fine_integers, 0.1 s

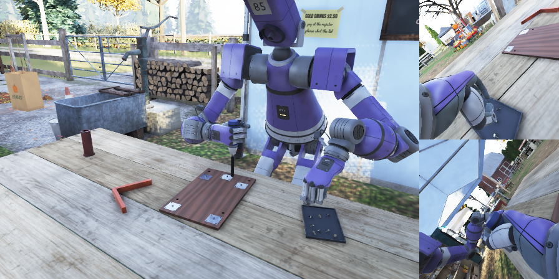R 338 5 184, -70 71 4, 71 70 2, 0, tips 34 65 102, 20 38 68, 5 37 67, -10 34 61. L 460 267 51, 0 0 -100, -97 24 0, 4, tips 18 -33 106, 18 -61 107, 6 -44 74, -10 -40 66. Base. Camera 1186 430 498, -77 -54 -35, -58 82 0
33816,494,18372,-5969,-14501,-6429,0,3414,6528,10177,1997,3824,6753,541,3738,6704,-959,3409,6148,46005,26709,5105,-19310,24765,34,444,1766,-3294,10617,1831,-6105,10744,608,-4372,7390,-1019,-4041,6604,0,0,0

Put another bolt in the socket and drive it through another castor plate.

33975,418,17905,-5961,-14395,-6422,0,3333,6882,9931,2060,4427,5752,487,4420,5777,-1102,4411,5345,46063,26697,5073,-19313,24769,44,454,1767,-3272,10590,1829,-6088,10734,654,-4388,7353,-1021,-4040,6613,1,2,1
